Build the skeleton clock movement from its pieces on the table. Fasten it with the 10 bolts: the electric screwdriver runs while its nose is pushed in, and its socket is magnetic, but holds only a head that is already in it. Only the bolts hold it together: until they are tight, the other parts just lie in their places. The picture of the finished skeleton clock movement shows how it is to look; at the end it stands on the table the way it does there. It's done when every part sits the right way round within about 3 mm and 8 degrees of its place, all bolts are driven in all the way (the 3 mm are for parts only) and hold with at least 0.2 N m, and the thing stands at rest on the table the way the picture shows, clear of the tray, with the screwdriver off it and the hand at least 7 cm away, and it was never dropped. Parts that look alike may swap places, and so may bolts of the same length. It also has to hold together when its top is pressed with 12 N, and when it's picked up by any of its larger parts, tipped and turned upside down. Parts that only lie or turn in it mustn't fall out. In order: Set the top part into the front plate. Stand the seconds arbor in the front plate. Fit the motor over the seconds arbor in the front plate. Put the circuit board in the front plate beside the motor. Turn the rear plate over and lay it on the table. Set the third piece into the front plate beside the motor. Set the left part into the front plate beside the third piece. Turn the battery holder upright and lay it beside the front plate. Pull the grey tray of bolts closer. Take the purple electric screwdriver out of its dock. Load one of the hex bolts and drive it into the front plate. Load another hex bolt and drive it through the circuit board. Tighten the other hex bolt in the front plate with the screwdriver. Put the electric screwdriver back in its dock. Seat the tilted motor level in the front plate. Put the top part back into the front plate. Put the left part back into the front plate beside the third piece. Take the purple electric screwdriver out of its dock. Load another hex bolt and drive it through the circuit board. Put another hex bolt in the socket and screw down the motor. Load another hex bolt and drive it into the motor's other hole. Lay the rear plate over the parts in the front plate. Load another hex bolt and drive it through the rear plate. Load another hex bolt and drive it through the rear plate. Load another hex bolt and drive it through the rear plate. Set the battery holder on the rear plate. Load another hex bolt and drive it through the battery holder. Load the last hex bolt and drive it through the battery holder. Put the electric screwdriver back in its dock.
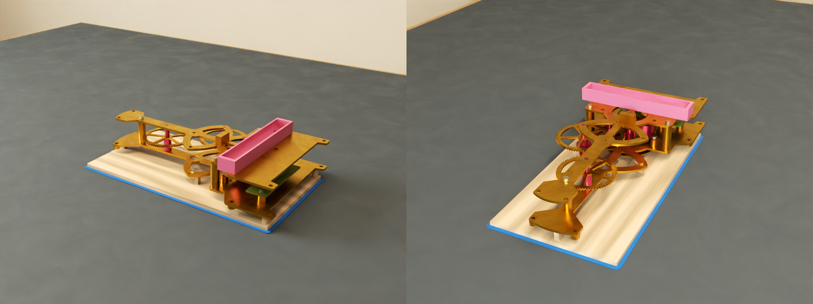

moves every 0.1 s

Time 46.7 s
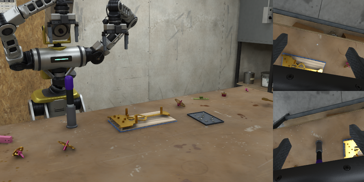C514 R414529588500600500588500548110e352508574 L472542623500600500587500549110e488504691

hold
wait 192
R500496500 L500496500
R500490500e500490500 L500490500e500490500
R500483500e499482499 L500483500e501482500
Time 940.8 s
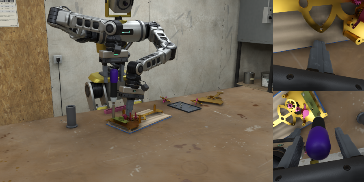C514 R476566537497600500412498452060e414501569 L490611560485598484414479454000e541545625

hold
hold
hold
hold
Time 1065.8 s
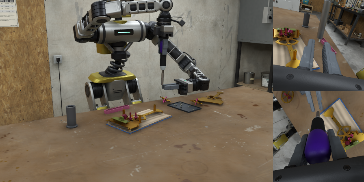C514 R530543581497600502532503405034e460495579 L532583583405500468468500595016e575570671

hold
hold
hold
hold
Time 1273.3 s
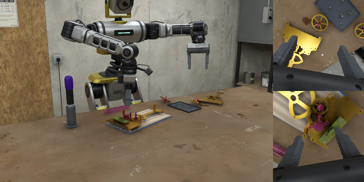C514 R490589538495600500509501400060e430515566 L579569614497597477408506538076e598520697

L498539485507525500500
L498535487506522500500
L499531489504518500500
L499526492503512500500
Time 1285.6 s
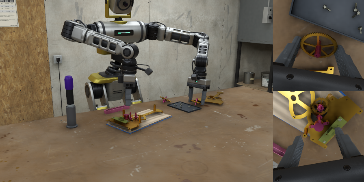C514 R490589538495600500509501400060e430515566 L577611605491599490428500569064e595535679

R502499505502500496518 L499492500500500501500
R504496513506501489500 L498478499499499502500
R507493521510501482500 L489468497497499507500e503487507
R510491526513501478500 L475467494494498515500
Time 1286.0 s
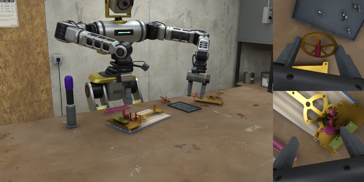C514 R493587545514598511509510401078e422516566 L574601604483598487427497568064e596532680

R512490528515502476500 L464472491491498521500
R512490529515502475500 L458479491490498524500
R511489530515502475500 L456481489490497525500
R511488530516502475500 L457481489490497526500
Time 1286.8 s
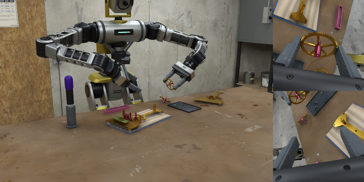C514 R502576570574550545524542413078e397533573 L538582595426554460437464569064e595541687

R507486527516501475500 L462479491491499525500
R506485527515501476500 L463479491491499525500
R508486525513501478500 L467481492492499523500
R513489523511501482500 L473484495493500520500e488524496
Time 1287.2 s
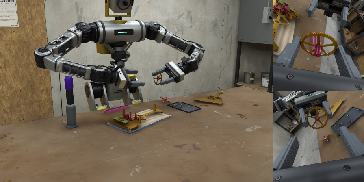C514 R505570581586513550538549422078e392546578 L523574592413520454451453573064e590553686

R516494520508500489500 L479487496495500516500
R517498515504500495500e511509499 L485491497496500511500
R513499509 L491494499497500507500
L496497500
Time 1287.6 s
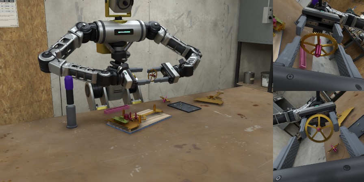C514 R511569587587504550542550424078e396551579 L517570591411504454458450576064e586559685

hold
hold
hold
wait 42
R501500500499500500460
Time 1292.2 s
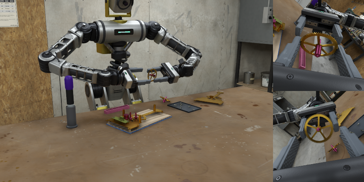C514 R511569587587504550542550424078e396551579 L517570590411504454458450576064e586560685

R506500503498499502460
R510499505497499504460
R512499506497499504479
R511501506
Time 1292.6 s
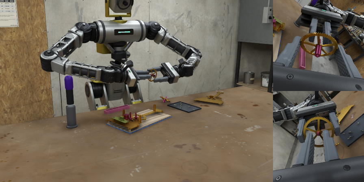C514 R516569589585510551541549423017e399549577 L517570591411504454458450576064e586560685

R509501505
R506501503
R503500502
hold
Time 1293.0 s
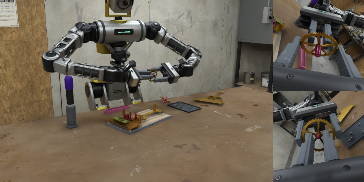C514 R518569590585510551541549423017e401550576 L517570590411504454458450576064e586560685

hold
R500500499500500501483
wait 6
R500500500
hold
hold
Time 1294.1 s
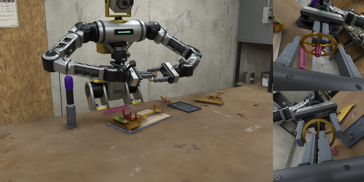C514 R518569590585510551540549423005e401550576 L517570590411504454458450576064e586560685

L500500500500500500519
hold
hold
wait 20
R499500499 L501500501
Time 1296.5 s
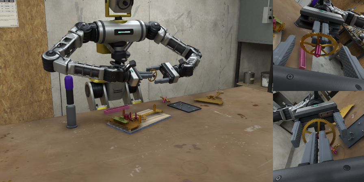C514 R518569590585510551540549423005e401550576 L517570590411504454458450576083e586560685

R491500492497498500500 L511500506501499500500
R483501484492496502500 L523499511502499499500
R487504482485492504500 L531495515504497496500
R496509483479488506500 L535490517508493491500
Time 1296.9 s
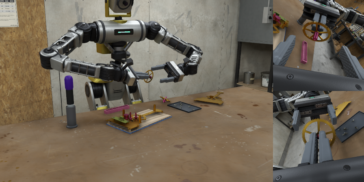C514 R513570585582519554544541420005e400546575 L525569595413508452455449573083e589555691

R501512483476486507500 L536486518512490487500
R501513482475486507500 L535483519515488484500
R500513481475486507500 L534481519518486482500
R501513482476485507500 L536479518518485481500
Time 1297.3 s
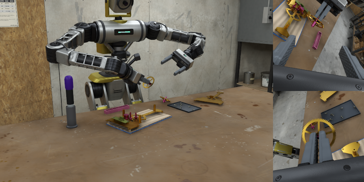C514 R513575577566548558558516420005e410538570 L541562603428538442431449552083e595535705

R501512482478483507500 L537478518518484481500
R501511481479481508500 L538478519518483481500
R500511481481479508500 L538478520517481481500
R500510481482478508500 L538477520515480481500
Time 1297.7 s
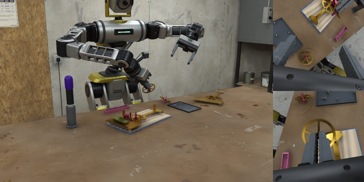C514 R513580569543572555578501438005e424532567 L557552611459570442409463519083e595523713

R500511480483478508500e538485499 L537478520514481482500
R500510480484479508500 L536479520514482483500e502492494
R500509481485481507500 L532481518512484485500
R500508484487484506500 L527483515510487487500
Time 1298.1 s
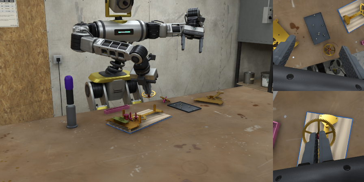C514 R513585560518587545594499465005e439526567 L573543620494586450402487488083e595519713

R499513490492490504500 L520489512509490490500
R501514495496495502500 L514491508507493492500
R500511498 L507494504
L502498501501499499500
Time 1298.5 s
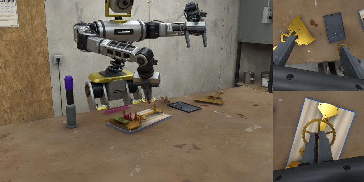C514 R513590557510591540597501475005e445527569 L579539624510590458403500476083e596518709

hold
L500501500
hold
hold
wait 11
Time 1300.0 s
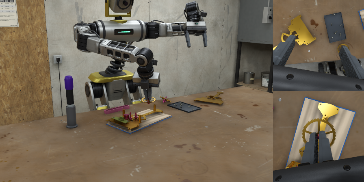C514 R513590558510591540597500475005e445527568 L579539624510590459403500476083e596518709

R500504500
R500513499
R500520499
R500519500
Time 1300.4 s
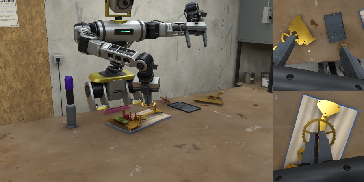C514 R513595557510591540597501475005e446530569 L579539624510590459403500476083e596518709

R500514501
R499510501
R500506500
R500503500
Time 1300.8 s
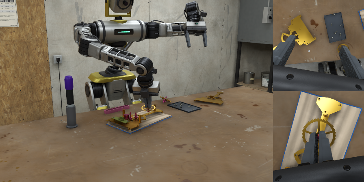C514 R513600557510591540597500475005e446532570 L579539624510590459403500476083e596518709

hold
hold
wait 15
R500502500
R500503500
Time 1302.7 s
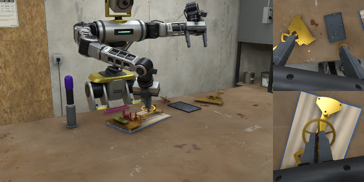C514 R513600558510591540597500475005e446533570 L579539624510590459403500476083e596518709

R500503500499500500500
R500502499498500500500
R500501498497500500500
R500501498496500501500
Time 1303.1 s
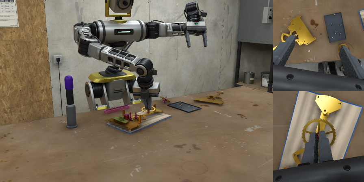C514 R513601557510593536597500475005e446533569 L579539624510590459403500476083e596518709

R500501499495500501500
R499501500495500501500
R499501500496500501500
R500501500497500501500
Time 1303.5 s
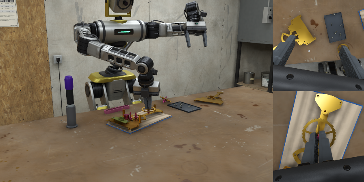C514 R513601557509595531597499475005e445531569 L579539624510590459403500476083e596518709

R500501500497500501500
hold
R500502500498500501500
R500502501497500501500
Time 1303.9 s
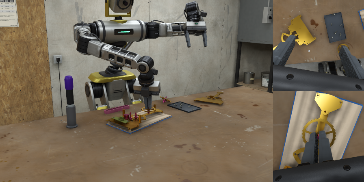C514 R513601558507596527597500475005e445530569 L579539624510590459403500476083e596518709

R500503501497500501500
R500503501498500501500
hold
hold
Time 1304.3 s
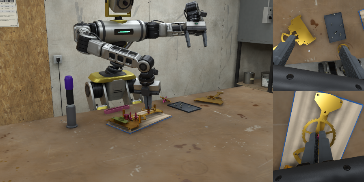C514 R513601558507597525597500475005e444529569 L579539624510590458403500476083e596518709

R499503500500500500500
hold
hold
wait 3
R500502500500500499500
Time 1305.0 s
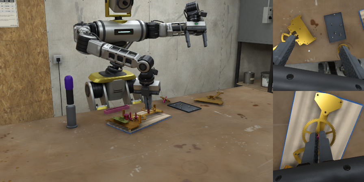C514 R513601558507597525597499475005e444529569 L579539624510590459403500476083e596518709

R499502500499500497500
R499501500498500495500
R499501500498500494500
R500500500498500494500
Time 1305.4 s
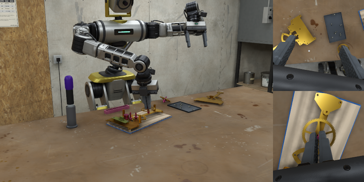C514 R513601558514596523596492475005e439529567 L579539624510590459403500476083e596518709

R500499501499500495500
R500499501499500496500
R500499501499500497500
R500499500500500498500
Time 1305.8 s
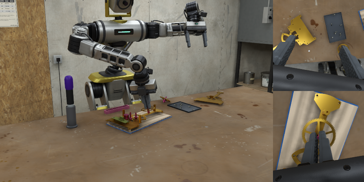C514 R513601558520596521596485475005e435529567 L579539624510590459403500476083e596518709

R500500500500500498500
hold
R498501501500500501500
R498501500501500503500
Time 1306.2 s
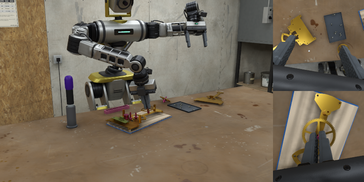C514 R512601558520596521596485475005e434530567 L579539624510590459403500476083e596518709

R498501500501500504500
R500501500501500505500
R500501500501500505500
R501501500501500505500
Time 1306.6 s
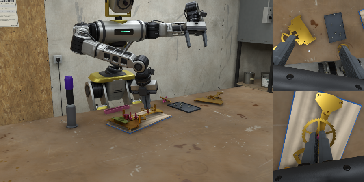C514 R513601558514596523596492474005e438529567 L579539624510590459403500476083e596518709

R501501500501500504500
hold
R500501500501500502500
R501502500501500502500
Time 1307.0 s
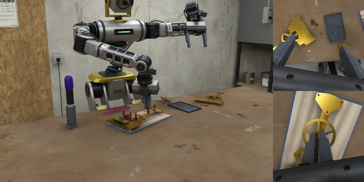C514 R513601558510596524597496474005e441529568 L579539624510590459403500476083e596518709

R501502500501500503500
R501502500
R501500500500500502500
R501500500
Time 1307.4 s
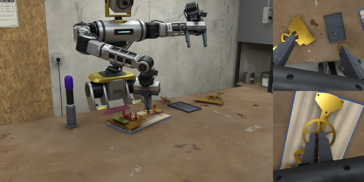C514 R513602558507597525597500474005e444530569 L579539624510590459403500476083e596518709

hold
hold
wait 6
R500500500500500500514
R500500500500500500506
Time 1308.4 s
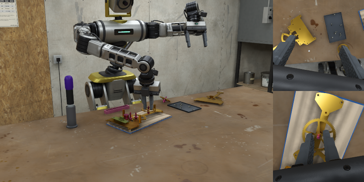C514 R513602558507597525597500474016e444530569 L579539624510590459403500476083e596518709

hold
R500498500
R500496500
R500493500
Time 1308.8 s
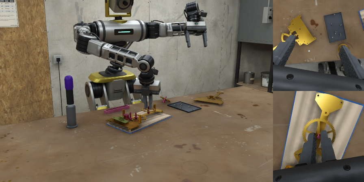C514 R513601558506597525597500474011e444529569 L579539624510590459403500476083e596518709

R500491501
R500486501
R500482500
R500480499
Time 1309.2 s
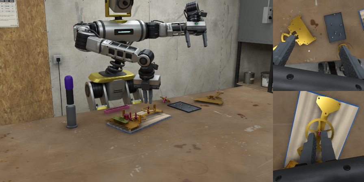C514 R513595558507597525597500474011e443526568 L579539624510590459403500476083e596518709

R500481500
R500485500
R500488500500500500540
R500493500500500500540
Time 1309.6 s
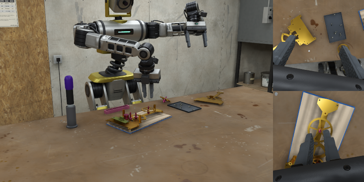C514 R513588558507597525597500474035e442523568 L579539624510590459403500476083e596518709

R500497500500500500540
R500500500
hold
hold
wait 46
